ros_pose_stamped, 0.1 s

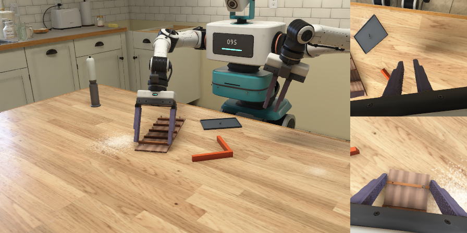R 702 40 792, 42 21 -88, 46 -89 0, 107. L 421 324 890, 0 -29 -96, -32 91 -28, 24. Base. Camera 1455 799 1275, -71 -62 -35, -65 76 -3
right_pose: {position: {x: 0.7021, y: 0.0397, z: 0.7917}, orientation: {x: -0.943, y: -0.229, z: -0.236, w: 0.056}}
right_gripper: {position: 0.1065}
left_pose: {position: {x: 0.4208, y: 0.3242, z: 0.8896}, orientation: {x: 0.160, y: -0.976, z: 0.146, w: 0.022}}
left_gripper: {position: 0.0242}
base: {forward: 0.0000, left: 0.0000, turn_left: 0.000}

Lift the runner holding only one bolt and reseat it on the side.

right_pose: {position: {x: 0.7021, y: 0.0398, z: 0.7917}, orientation: {x: -0.943, y: -0.229, z: -0.236, w: 0.056}}
right_gripper: {position: 0.1005}
left_pose: {position: {x: 0.4209, y: 0.3242, z: 0.8896}, orientation: {x: 0.160, y: -0.976, z: 0.146, w: 0.022}}
base: {forward: -0.0003, left: 0.0000, turn_left: 0.000}
